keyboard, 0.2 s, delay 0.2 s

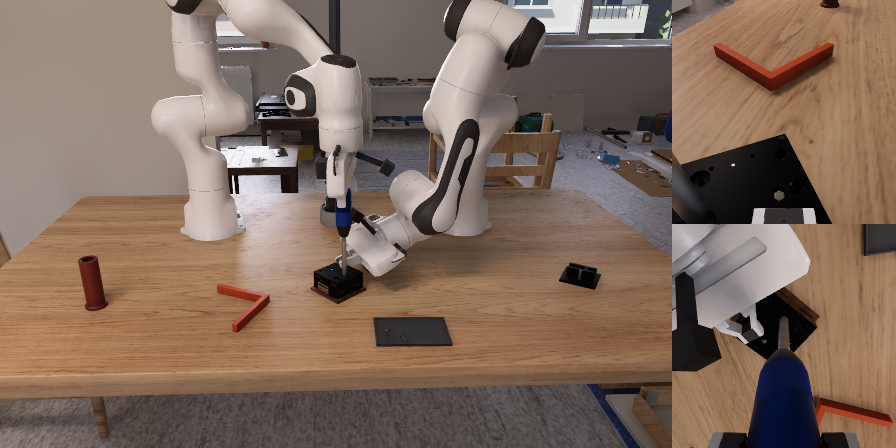R 13 394 1100, 3 100 3, -14 4 -99, 35. L 13 570 1150, -88 32 -35, -37 0 93, 0. Camera 631, 0 38 92, 100 0 0

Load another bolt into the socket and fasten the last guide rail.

R> a1 f1 x35
